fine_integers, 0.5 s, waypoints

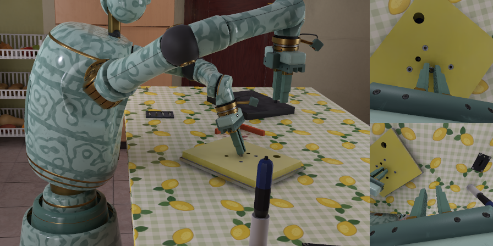R 567 -381 291, 0 0 -100, 31 -95 0, 20. L 538 -145 56, 34 -20 -92, -49 -87 0, 11. Base. Camera 144 -1588 617, 14 94 -31, 99 -13 4
56658,-38132,29115,31025,4893,42,2001,53835,-14538,5622,28821,-7565,5864,1096,0,0,0

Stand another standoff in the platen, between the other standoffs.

56636,-38075,29128,31025,4895,42,2001,54034,-14651,5279,29061,-7643,5189,15,-16,16,-2
